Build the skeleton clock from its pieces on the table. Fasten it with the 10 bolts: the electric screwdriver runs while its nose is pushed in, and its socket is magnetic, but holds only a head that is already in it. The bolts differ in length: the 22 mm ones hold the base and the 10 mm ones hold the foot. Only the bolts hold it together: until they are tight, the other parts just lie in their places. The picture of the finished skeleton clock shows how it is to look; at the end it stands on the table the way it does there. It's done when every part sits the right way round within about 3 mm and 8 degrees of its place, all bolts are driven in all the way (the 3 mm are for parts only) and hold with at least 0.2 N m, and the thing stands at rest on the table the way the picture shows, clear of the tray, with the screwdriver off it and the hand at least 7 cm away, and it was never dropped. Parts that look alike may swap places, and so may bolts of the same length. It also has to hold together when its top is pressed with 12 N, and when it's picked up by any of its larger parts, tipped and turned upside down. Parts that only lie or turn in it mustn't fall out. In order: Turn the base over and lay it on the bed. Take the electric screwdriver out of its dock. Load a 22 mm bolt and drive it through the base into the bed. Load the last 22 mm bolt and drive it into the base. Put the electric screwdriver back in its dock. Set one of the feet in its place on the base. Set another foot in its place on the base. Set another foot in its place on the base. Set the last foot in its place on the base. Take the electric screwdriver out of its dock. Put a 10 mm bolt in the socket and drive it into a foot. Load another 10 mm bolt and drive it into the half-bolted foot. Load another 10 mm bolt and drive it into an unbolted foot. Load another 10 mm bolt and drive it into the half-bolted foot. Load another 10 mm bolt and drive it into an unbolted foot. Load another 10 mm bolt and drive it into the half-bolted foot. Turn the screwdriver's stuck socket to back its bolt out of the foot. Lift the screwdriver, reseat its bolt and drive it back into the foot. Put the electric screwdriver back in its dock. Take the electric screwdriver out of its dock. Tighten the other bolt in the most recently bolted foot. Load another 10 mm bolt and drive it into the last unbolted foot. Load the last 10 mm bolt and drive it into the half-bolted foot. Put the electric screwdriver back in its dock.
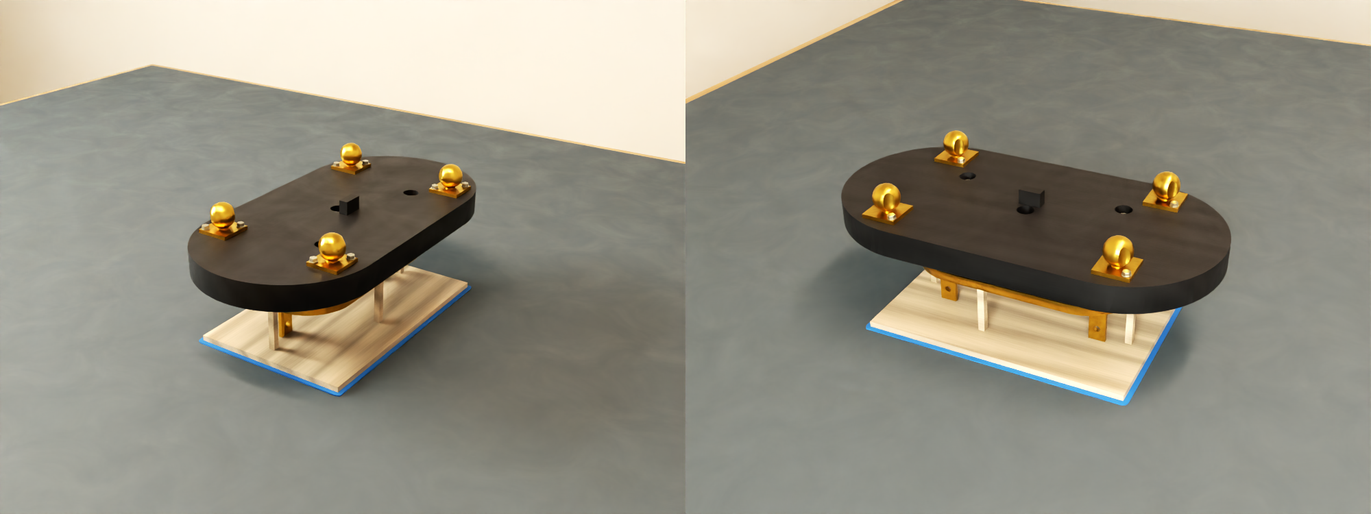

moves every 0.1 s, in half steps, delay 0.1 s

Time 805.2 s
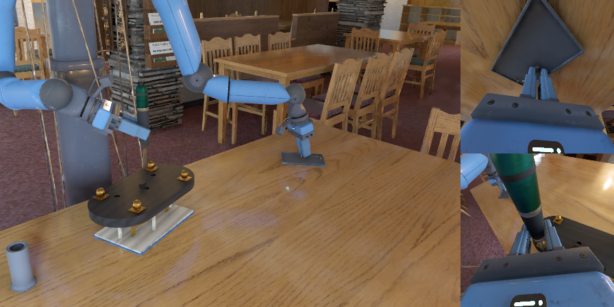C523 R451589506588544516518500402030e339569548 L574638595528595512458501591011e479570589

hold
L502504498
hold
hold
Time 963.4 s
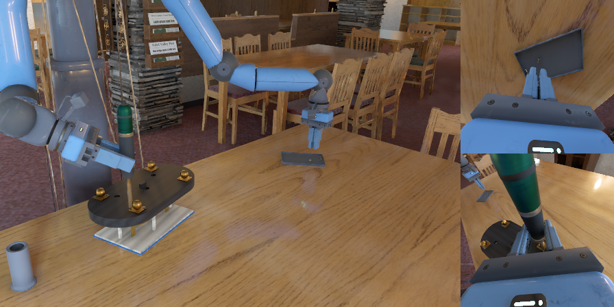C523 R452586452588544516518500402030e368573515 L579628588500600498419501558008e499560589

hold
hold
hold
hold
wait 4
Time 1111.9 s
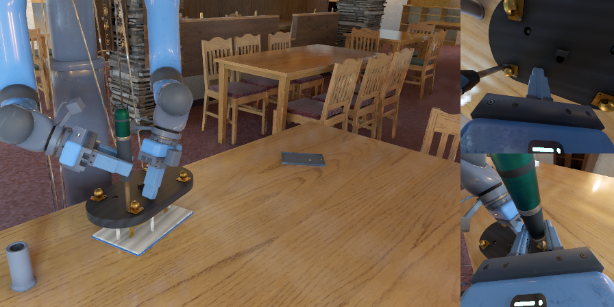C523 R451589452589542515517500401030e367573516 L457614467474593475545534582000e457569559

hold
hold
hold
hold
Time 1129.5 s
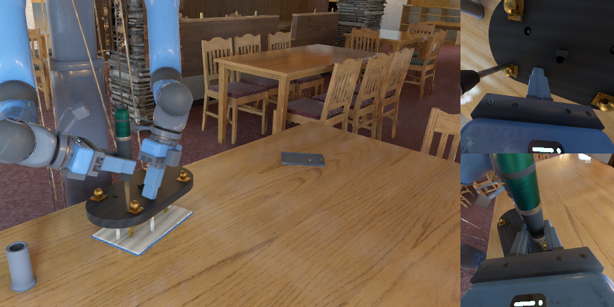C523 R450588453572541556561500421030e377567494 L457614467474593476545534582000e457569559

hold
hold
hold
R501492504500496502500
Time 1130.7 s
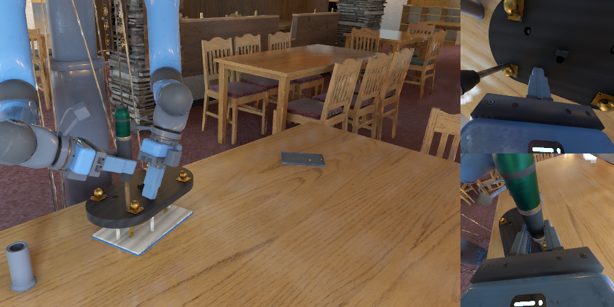C523 R450588453570541558564500423030e378566493 L457614467474593476545534582000e457569559

hold
hold
hold
hold
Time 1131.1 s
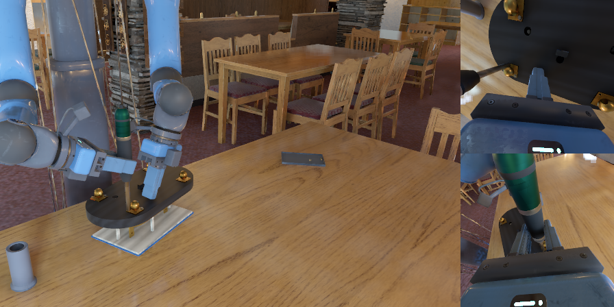C523 R450588453570541558564500423030e378566493 L457614467474593476545534582000e457569559

hold
hold
hold
hold
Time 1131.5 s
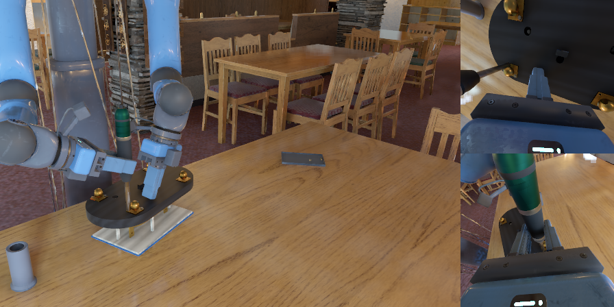C523 R450588453570541558564500423030e378566493 L457614467474593476545534582000e457569559

hold
hold
hold
hold
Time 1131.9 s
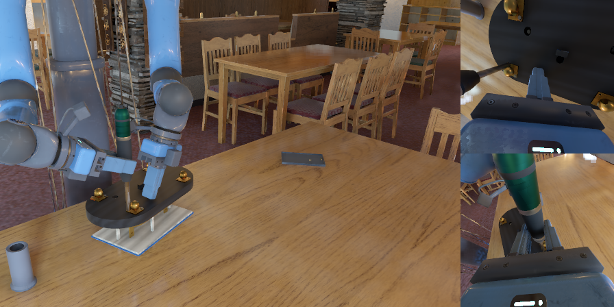C523 R450588453570541558564500423030e378566493 L457614467474593476545534582000e457569559

hold
hold
hold
hold
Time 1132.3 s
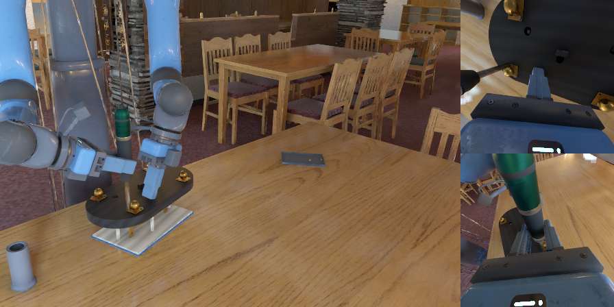C523 R450588453570541558564500423030e378566493 L457614467474593476545534582000e457569559

hold
hold
hold
hold
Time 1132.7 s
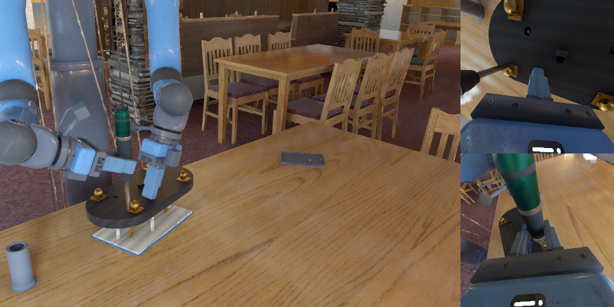C523 R450588453570541558564500423030e378566493 L457614467474593476545534582000e457569559

hold
hold
hold
hold
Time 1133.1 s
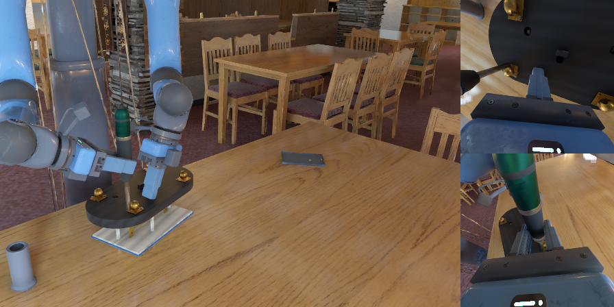C523 R450588453570541558564500423030e378566493 L457614467474593476545534582000e457569559

hold
hold
hold
hold
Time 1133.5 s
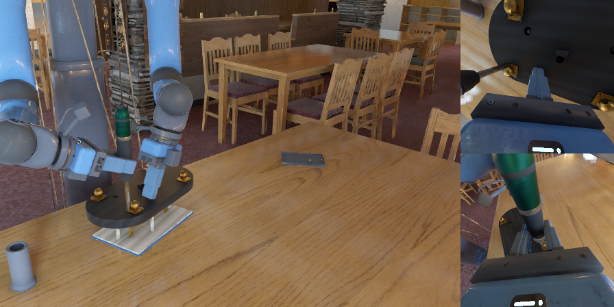C523 R450588453570541558564500423030e378566493 L457614467474593476545534582000e457569559

hold
hold
hold
hold
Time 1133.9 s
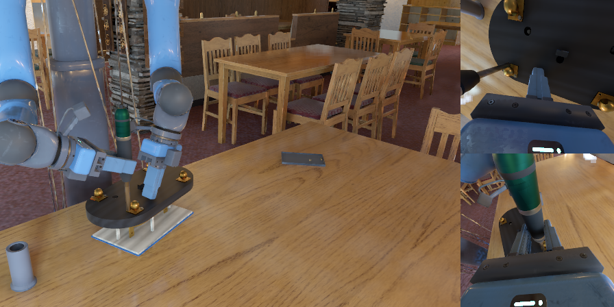C523 R450588453570541558564500423030e378566493 L457614467474593476545534582000e457569559

hold
hold
hold
hold
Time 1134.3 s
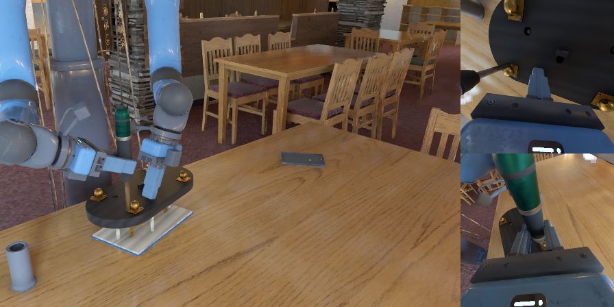C523 R450588453570541558564500423030e378566493 L457614467474593476545534582000e457569559

hold
hold
hold
hold
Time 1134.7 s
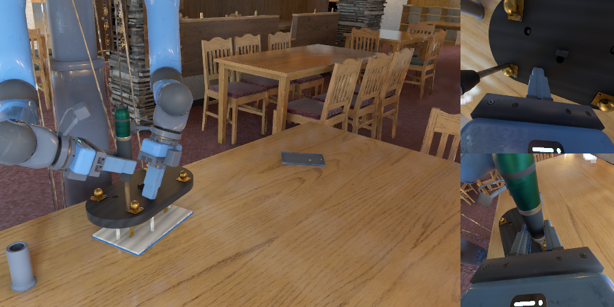C523 R450588453570541558564500423030e378566493 L457614467474593476545534582000e457569559

hold
hold
hold
hold
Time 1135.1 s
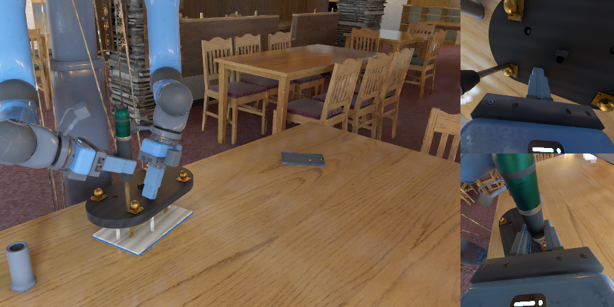C523 R450588453570542558564500423030e378566493 L457614467474593476545534582000e457569559

hold
hold
hold
hold
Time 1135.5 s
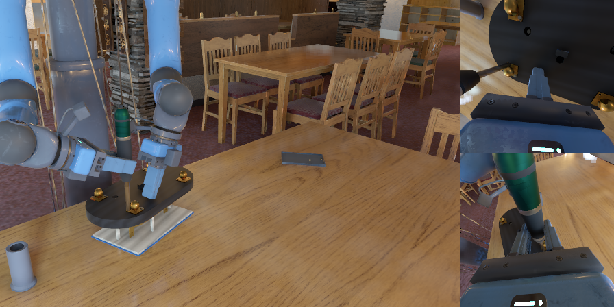C523 R450588453570541558564500423030e378566493 L457614467474593476545534582000e457569559

hold
hold
hold
hold
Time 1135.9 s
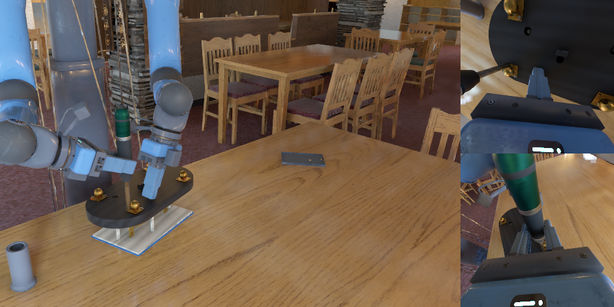C523 R450588453570541558564500423030e378566493 L457614467474593476545534582000e457569559

hold
hold
R501494506498498502500
hold
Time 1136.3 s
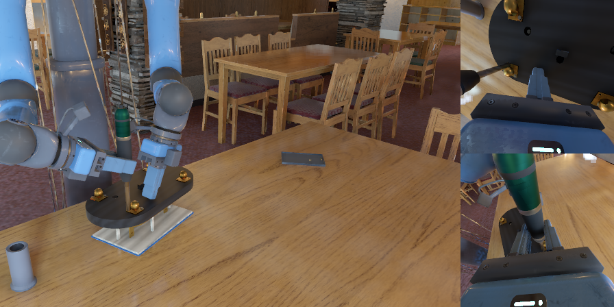C523 R450588453570542558564500423030e378566493 L457614467474593476545534582000e457569559

R501494508496498503500
R503496510495498505500
hold
hold
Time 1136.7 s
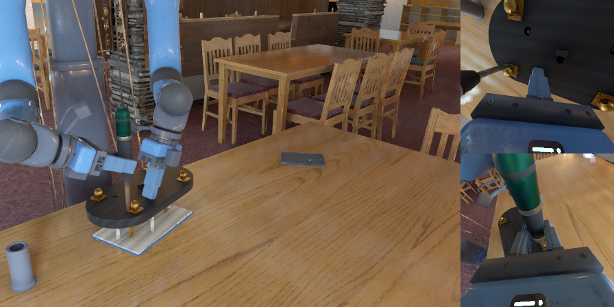C523 R450588453570543557563500423030e378566493 L457614467474593476545534582000e457569559

hold
hold
hold
hold
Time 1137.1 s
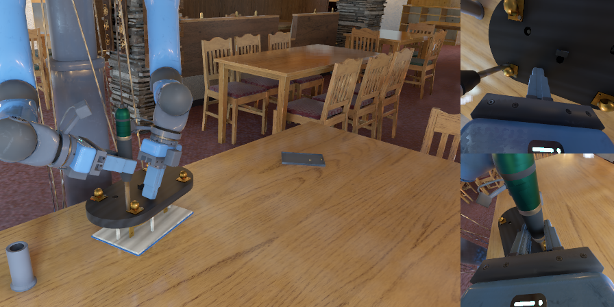C523 R450588454570543557563500423030e378566493 L457614467474593476545534582000e457569559

hold
hold
hold
hold
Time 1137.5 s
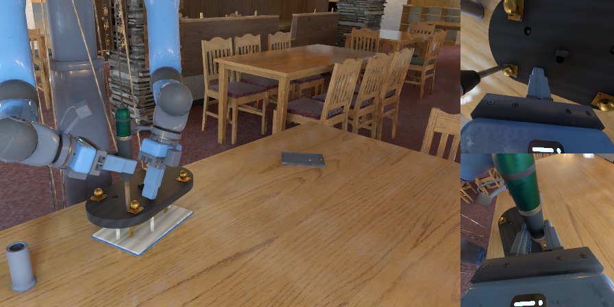C523 R450588454570543557563500423030e378566493 L457614467474593476545534582000e457569559

hold
hold
hold
hold
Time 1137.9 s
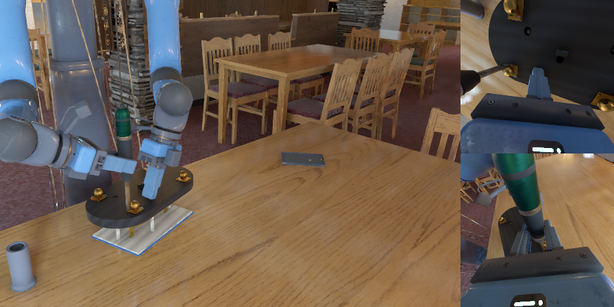C523 R450588454570543557563500423030e378566493 L457614467474593476545534582000e457569559

hold
hold
hold
hold
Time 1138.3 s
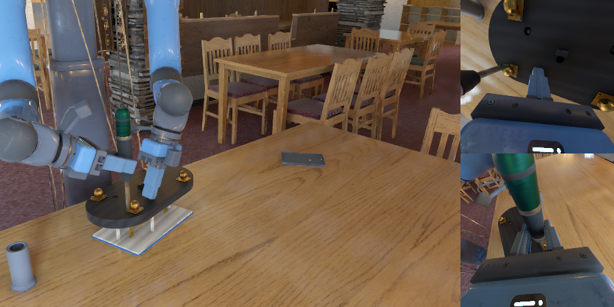C523 R450588454570543557563500423030e378566493 L457614467474593476545534582000e457569559

hold
hold
hold
R502494510496498503500
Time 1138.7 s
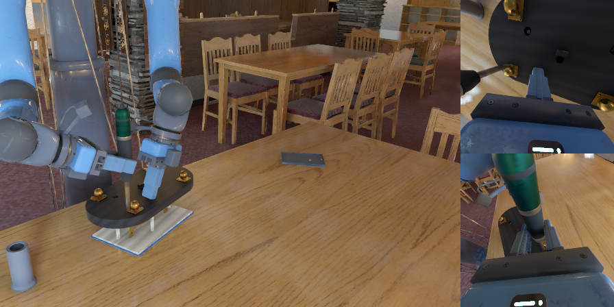C523 R450588454570543557563500423030e378566493 L457614467474593476545534582000e457569559

R501496508
R503494510495496505500
hold
hold
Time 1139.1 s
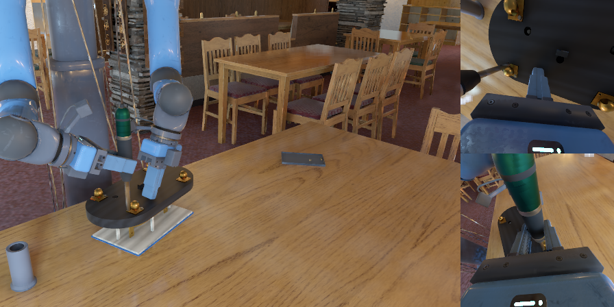C523 R450588454569545556563499423029e378566494 L457614467474593476545534582000e457569559

R505494509496498503500
hold
hold
hold
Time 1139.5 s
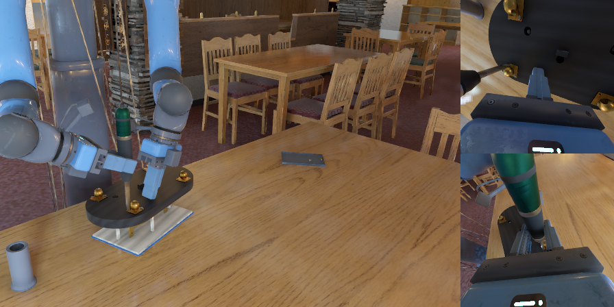C523 R450588454569546556563499423030e378566494 L457614467474594476545534582000e457569559

hold
hold
hold
hold
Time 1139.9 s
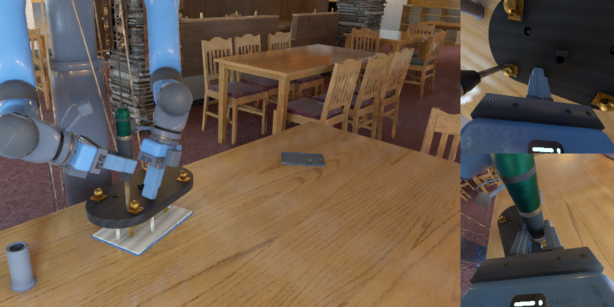C523 R450588454569546556563499423030e378566494 L457614467474594476545534582000e457569559

hold
hold
hold
hold
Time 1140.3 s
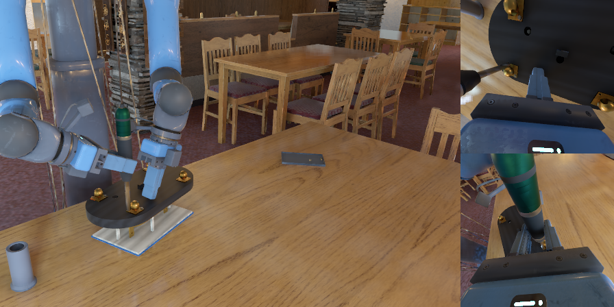C523 R450588454569546556563499423030e378566494 L457614467474594476545534582000e457569559

hold
hold
hold
hold
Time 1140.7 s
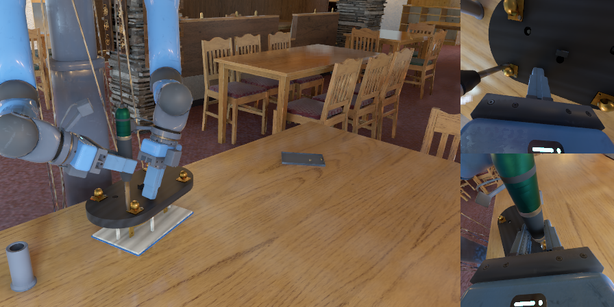C523 R450588454569546556563499423030e378566494 L457614467474594476545534582000e457569559

R503496510
R506496511496498503500
R506498513494498503500
R506498513494496503500
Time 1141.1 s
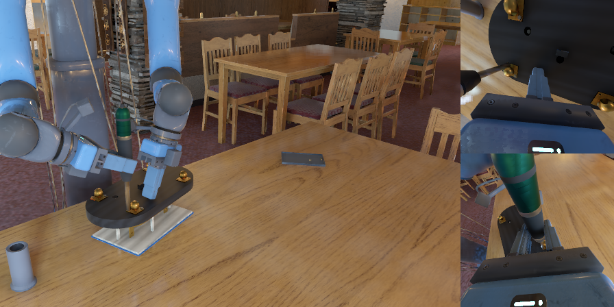C523 R450588454569546556563499422030e378566494 L457614467474594476545534582000e457569559

R506498513494496503500
hold
R508498513
hold
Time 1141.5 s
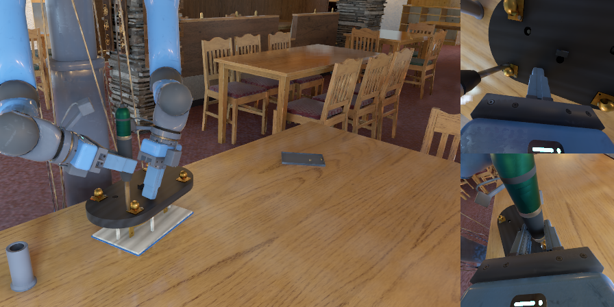C523 R450588454569547555563499423030e378566494 L457614467474594476545534582000e457569559

hold
hold
hold
hold
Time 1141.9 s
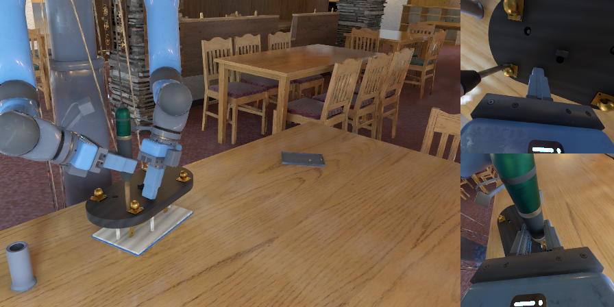C523 R450588454569547555563499423030e378566494 L457614467474594476545534582000e457569559

hold
hold
hold
hold
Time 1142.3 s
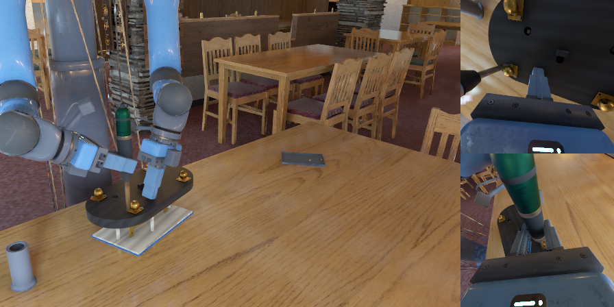C523 R450588454569547555563499423030e378566494 L457614467474594476545534582000e457569559

hold
hold
hold
hold
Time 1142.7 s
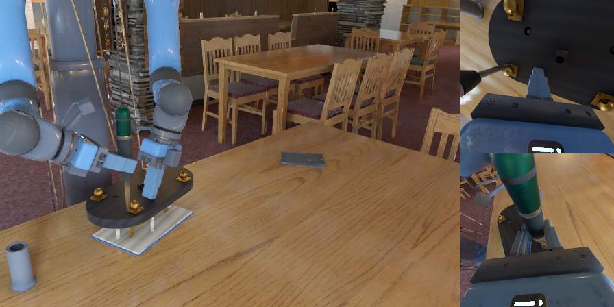C523 R450588454568547555563499423030e378566494 L457614467474594476545534582000e457569559

hold
hold
hold
hold
